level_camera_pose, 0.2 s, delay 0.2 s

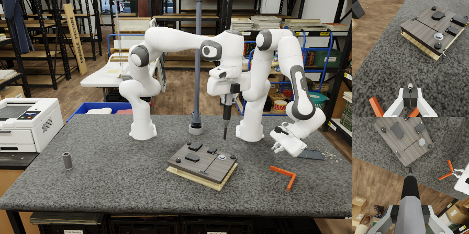R 228 425 1050, 1 100 -3, 92 0 40, 32. L 502 720 1108, -76 63 -18, -23 0 97, 2. Camera 879, 0 44 90, 100 0 0
R557606513501600497592500540032 L625680527424563482477500597002

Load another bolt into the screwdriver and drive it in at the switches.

R557606513501600497592500540022 L603676522410543489487500599003
